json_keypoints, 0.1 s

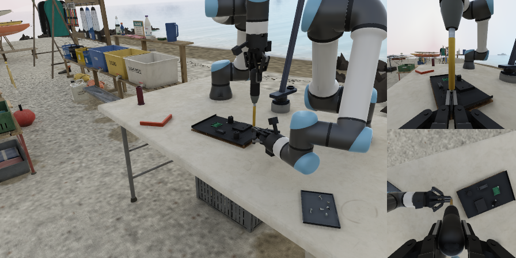R 451 201 320, 0 0 -100, -26 -97 0, 36. L 456 221 97, -25 -97 0, -97 25 0, 3. Camera 1263 898 590, -54 -73 -41, -79 61 -6
{"right": {"points": [450.6, 201.2, 440.4, 457.8, 228.0, 320.3, 443.3, 173.8, 320.4]}, "left": {"points": [486.7, 337.3, 97.1, 445.2, 224.1, 97.0, 467.1, 218.4, 96.9]}}

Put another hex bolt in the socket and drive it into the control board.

{"right": {"points": [450.9, 201.2, 448.6, 456.4, 220.5, 328.6, 445.8, 181.2, 328.7]}, "left": {"points": [486.8, 337.3, 97.1, 444.8, 224.3, 96.9, 467.6, 218.3, 96.9]}}
